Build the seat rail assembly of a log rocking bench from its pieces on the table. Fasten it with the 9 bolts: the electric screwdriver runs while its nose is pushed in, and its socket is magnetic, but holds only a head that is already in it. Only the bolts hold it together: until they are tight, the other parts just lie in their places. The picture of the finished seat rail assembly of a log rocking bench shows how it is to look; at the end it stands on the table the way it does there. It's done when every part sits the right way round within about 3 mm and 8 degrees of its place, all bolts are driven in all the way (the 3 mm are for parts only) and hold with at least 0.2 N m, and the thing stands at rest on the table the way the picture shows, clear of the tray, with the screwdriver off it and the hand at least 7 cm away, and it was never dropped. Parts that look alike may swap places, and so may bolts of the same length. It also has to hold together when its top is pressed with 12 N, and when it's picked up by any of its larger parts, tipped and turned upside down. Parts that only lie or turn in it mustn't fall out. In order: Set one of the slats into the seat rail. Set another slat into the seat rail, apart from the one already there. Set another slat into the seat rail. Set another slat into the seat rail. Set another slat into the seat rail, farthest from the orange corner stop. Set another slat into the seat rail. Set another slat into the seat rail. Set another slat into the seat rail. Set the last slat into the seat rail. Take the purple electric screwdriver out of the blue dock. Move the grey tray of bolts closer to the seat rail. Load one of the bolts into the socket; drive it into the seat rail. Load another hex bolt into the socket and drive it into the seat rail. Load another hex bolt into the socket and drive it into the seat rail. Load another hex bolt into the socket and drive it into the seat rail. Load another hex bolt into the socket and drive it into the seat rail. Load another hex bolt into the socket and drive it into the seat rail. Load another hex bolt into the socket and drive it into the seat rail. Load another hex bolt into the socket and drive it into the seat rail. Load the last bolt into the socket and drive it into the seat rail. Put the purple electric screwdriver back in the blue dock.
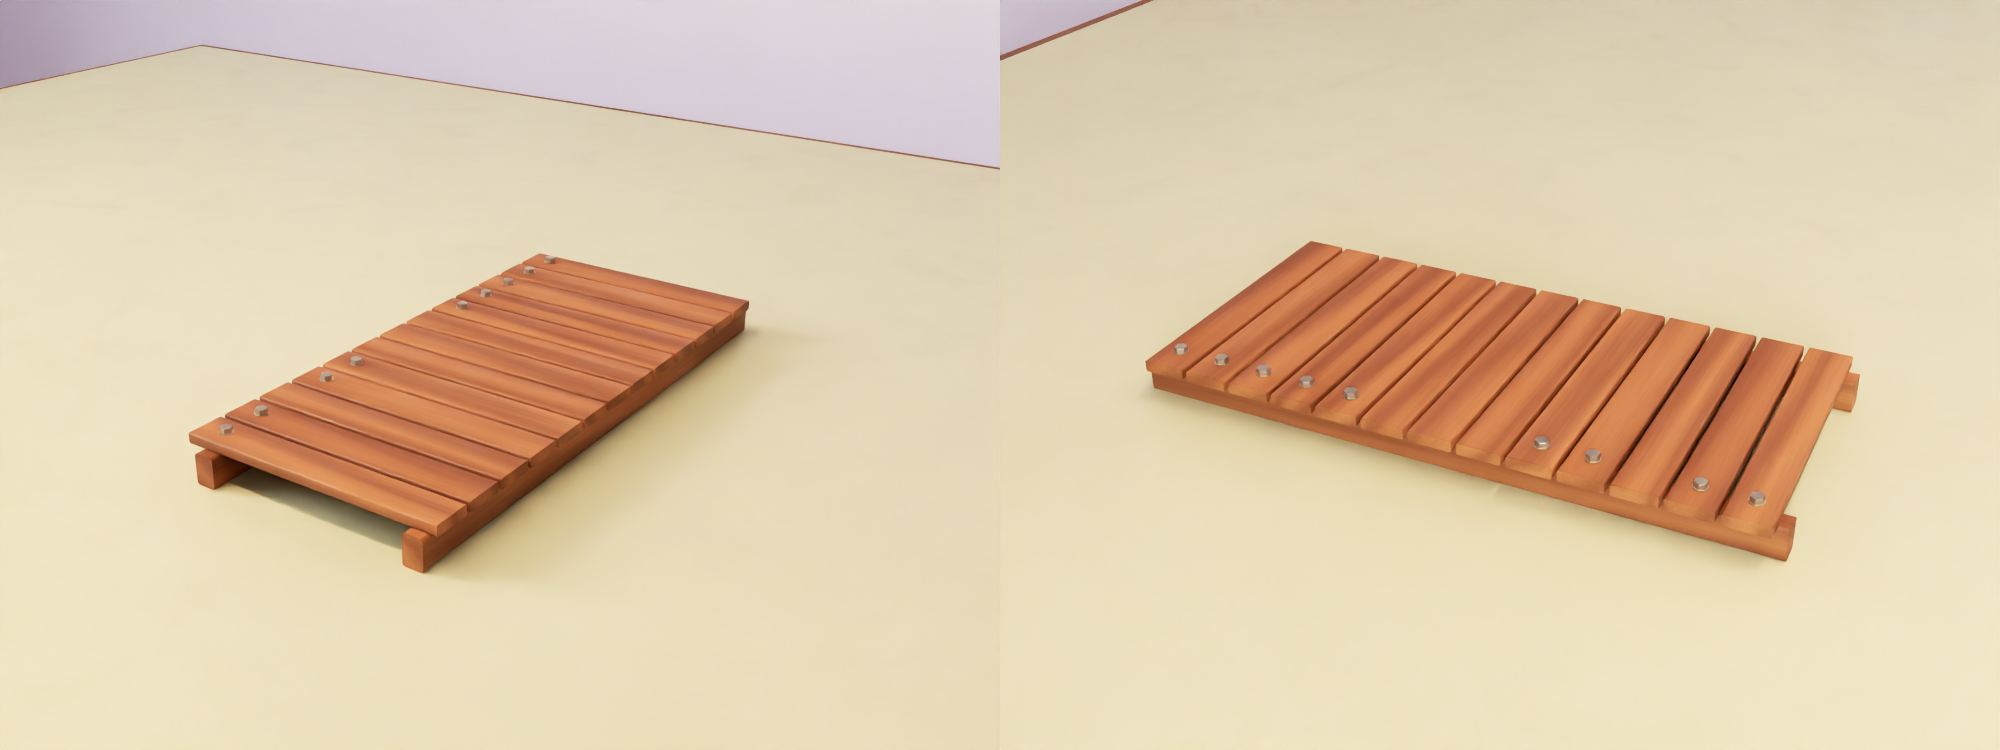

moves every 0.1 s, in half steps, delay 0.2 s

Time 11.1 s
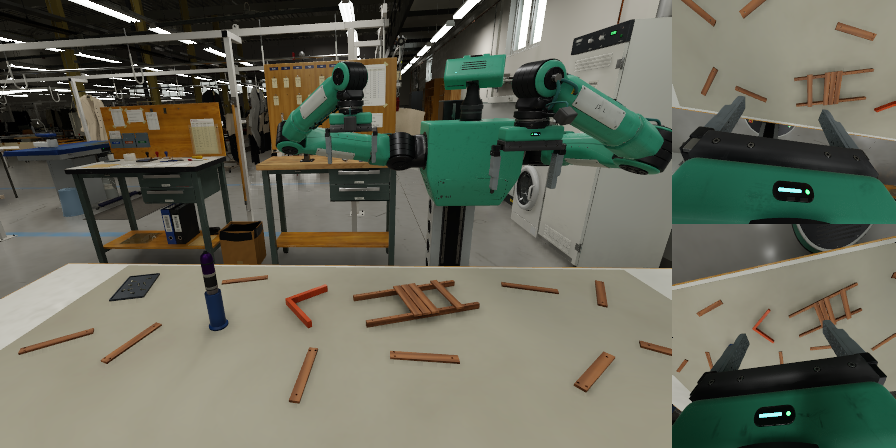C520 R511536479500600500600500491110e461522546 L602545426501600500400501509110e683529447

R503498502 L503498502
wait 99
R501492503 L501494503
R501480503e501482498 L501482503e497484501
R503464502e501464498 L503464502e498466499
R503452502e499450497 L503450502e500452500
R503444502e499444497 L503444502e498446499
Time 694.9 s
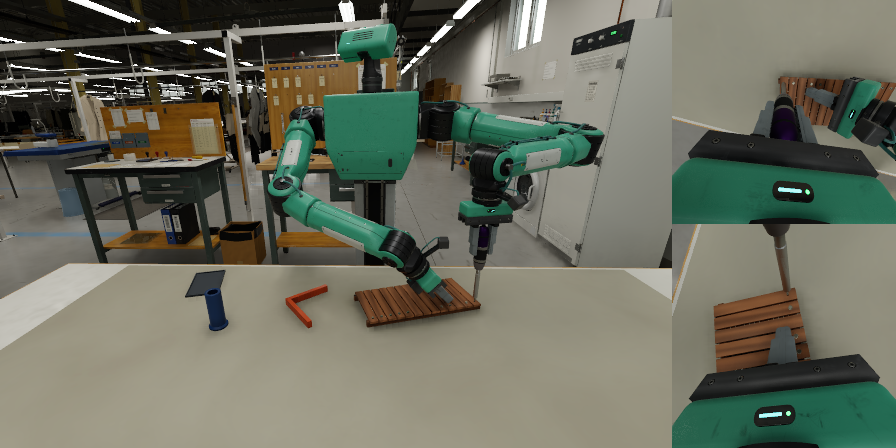C520 R571621436566574511517500401000e462559484 L587588434500600500400500492029e667530482

L499500502
L501500503
L501500503
hold
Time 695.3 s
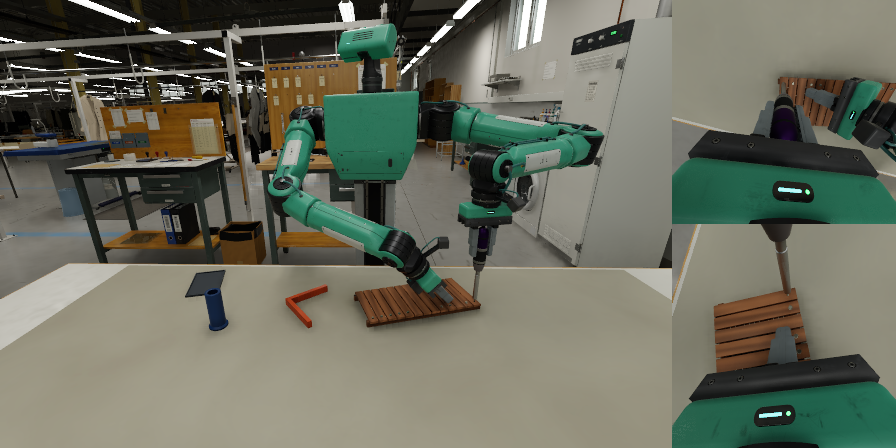C520 R571621436566574511517500401000e462559484 L587589434500600500400500492029e667530482

hold
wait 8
L497502501
L497506501
L499510502
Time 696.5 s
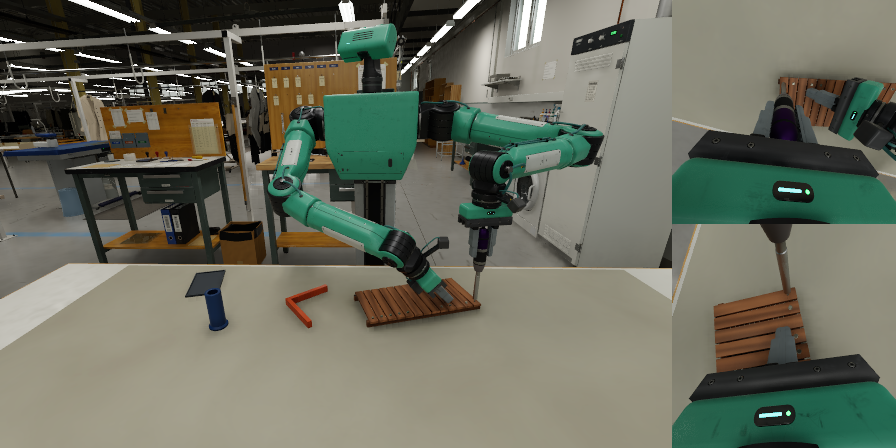C520 R571621436566574511517500401000e462559484 L587589434500600500400500492029e667530482

L499510502
hold
hold
L500506500
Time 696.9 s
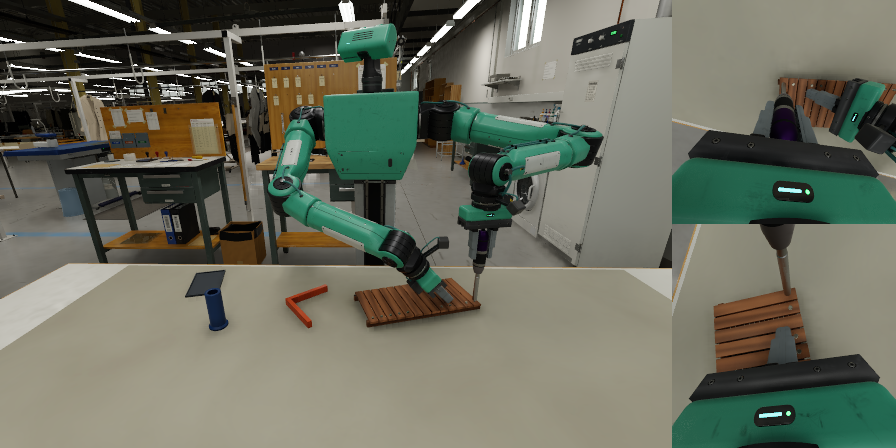C520 R571621436566574511517500401000e462559484 L587591434500600500400500492029e667531482

L499508502
hold
hold
hold
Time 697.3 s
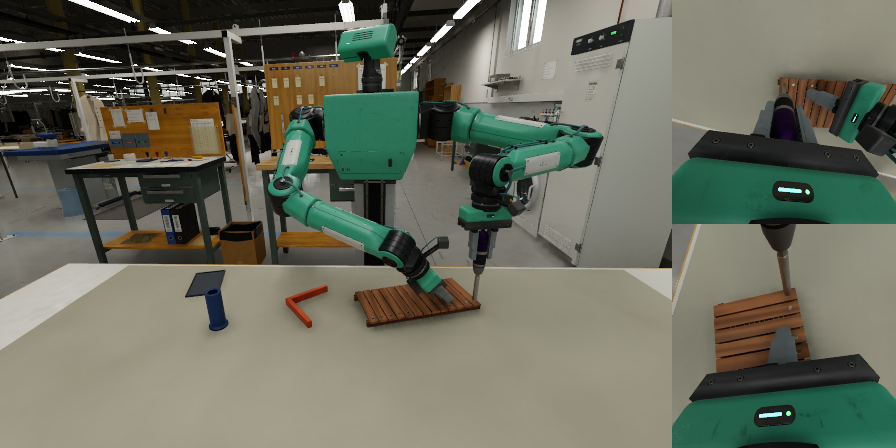C520 R571621436566574511517500401000e462559484 L587591434500600500400500492029e667531482

L501508503
hold
hold
L499506502
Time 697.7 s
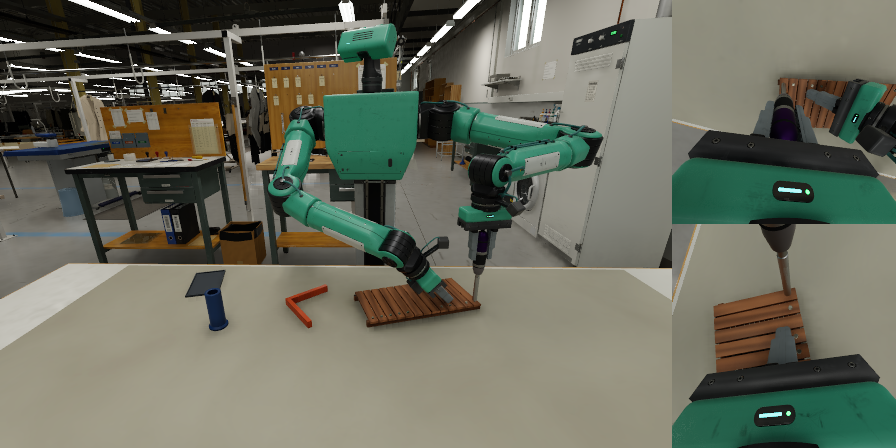C520 R571621436566574511517500401000e462559484 L587591434500600500400500492029e667531482

L499508502
hold
hold
hold
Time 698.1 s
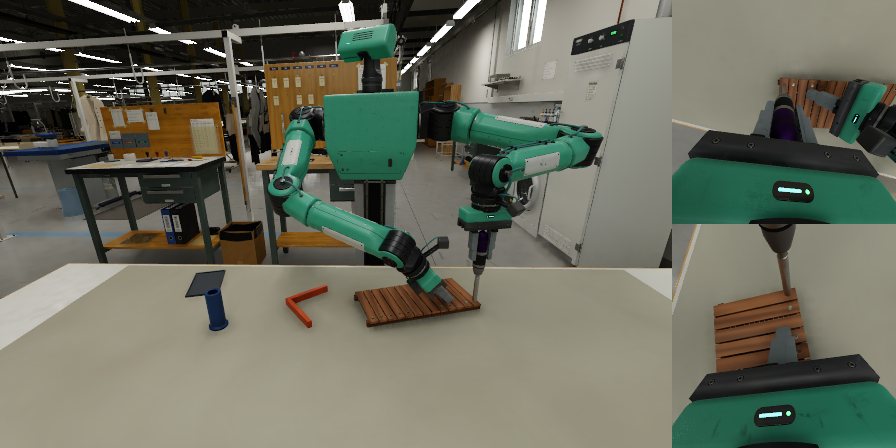C520 R571621436566574511517500401000e462559484 L587591434500600500400500492029e667531482

hold
L499508502
hold
hold
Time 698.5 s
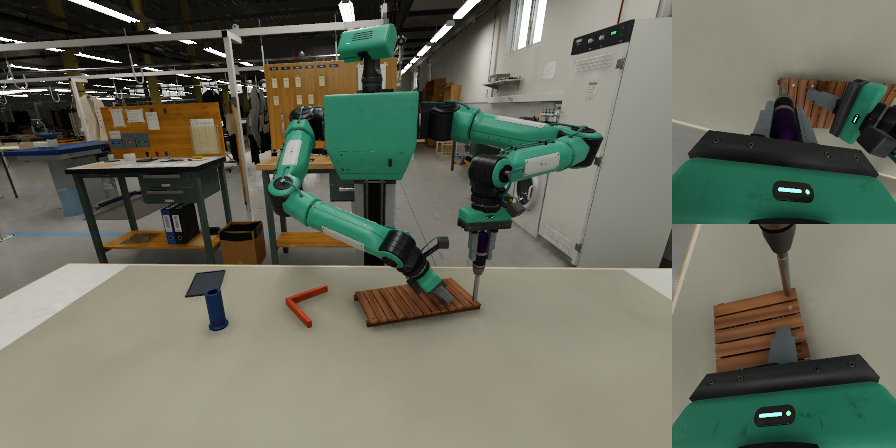C520 R571621436566574511517500401000e462559484 L587592434500600500400500492029e667531482

hold
L499508502
hold
hold
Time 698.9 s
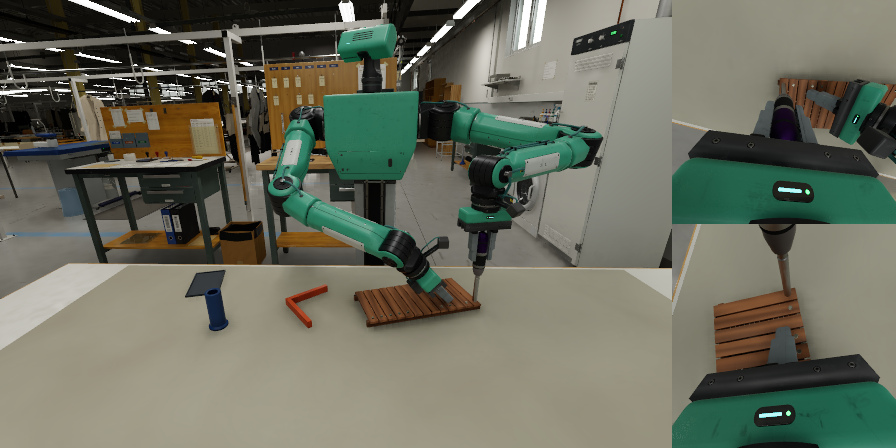C520 R571621436566574511517500401000e462559484 L587592434500600500400500492029e666531482

L501508503
hold
hold
L499508502
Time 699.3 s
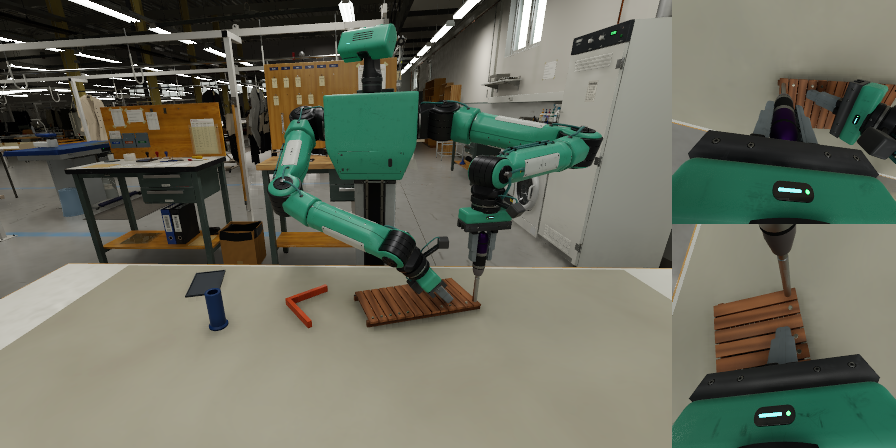C520 R571621436566574511517500401000e462559484 L587592434500600500400500492029e667531482

hold
hold
hold
L499508502
